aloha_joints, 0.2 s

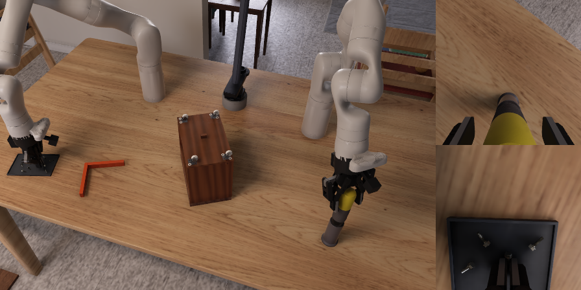R joints -44 54 -37 89 39 50 102, 542 -527 28, 0 0 -100, 94 34 0, 2. L joints -20 20 -15 110 23 38 132, 511 444 193, 24 19 -95, 62 -78 0, 62. Camera 1150 309 967, -67 -22 -71, -32 95 1
[-0.351, 0.343, -0.258, 1.913, 0.404, 0.666, 2.297, 0.73, -0.761, 0.945, -0.645, 1.562, 0.685, 0.868, 1.775, 0.03]

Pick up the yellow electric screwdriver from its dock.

[-0.352, 0.342, -0.259, 1.912, 0.403, 0.669, 2.299, 0.30, -0.760, 0.947, -0.642, 1.563, 0.687, 0.866, 1.773, 0.02]
